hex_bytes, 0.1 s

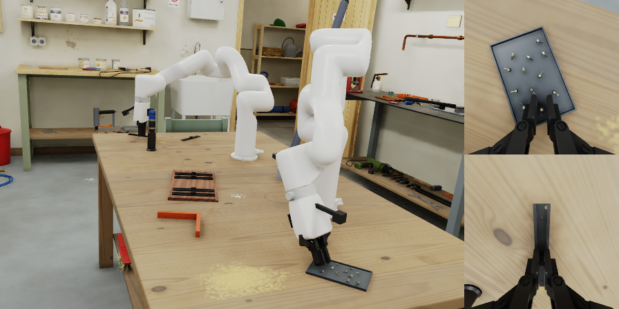R -428 511 2191, 0 100 0, 22 0 97, 7. L 263 524 1000, 34 86 -37, -73 0 -68, 13. Camera 560, 2 27 96, 100 -7 0

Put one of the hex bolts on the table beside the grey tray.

80F7FA7017FF800781FFF7FA7F880E800800800D96
